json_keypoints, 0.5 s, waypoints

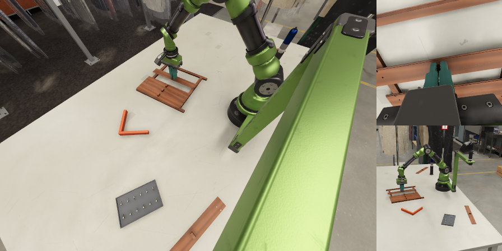R 439 19 29, 0 1 -100, -99 -12 0, 7. Camera 19 448 528, 28 -38 -88, -80 -59 0
{"arm": {"points": [439.5, 17.4, 149.0, 452.2, 20.4, 29.0, 425.8, 17.2, 29.1]}}

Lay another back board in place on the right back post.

{"arm": {"points": [439.2, 16.5, 142.0, 449.1, 19.4, 22.1, 429.2, 17.1, 22.0]}}
